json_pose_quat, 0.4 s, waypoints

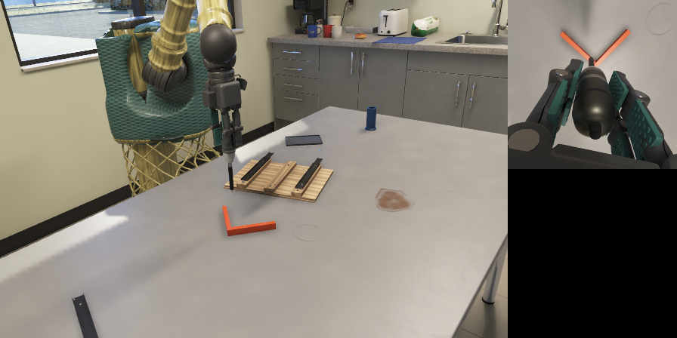R 492 -798 1019, 1 -1 -100, 75 -67 1, 33. Base. Camera 776 -1711 1374, -21 88 -42, 98 21 -6
{"arm": {"position": [0.492, -0.798, 1.019], "rotation": [0.007, 0.913, 0.409, 0.001], "gripper": 0.033}, "base": [0.000, 0.000, 0.000]}

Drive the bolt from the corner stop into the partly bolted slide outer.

{"arm": {"position": [0.495, -0.717, 1.072], "rotation": [0.003, 0.809, 0.588, 0.006], "gripper": 0.000}}
